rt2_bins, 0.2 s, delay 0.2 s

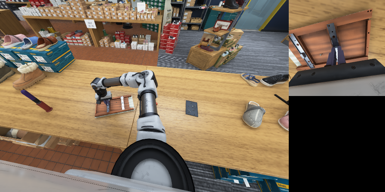R 661 388 48, 0 -1 -100, -38 93 -1, 7. Base. Head 9 50. Camera 246 12 705, 64 10 -77, 16 -99 0

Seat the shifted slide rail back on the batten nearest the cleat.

0 128 128 127 128 128 128 255 128 128 128 128 128
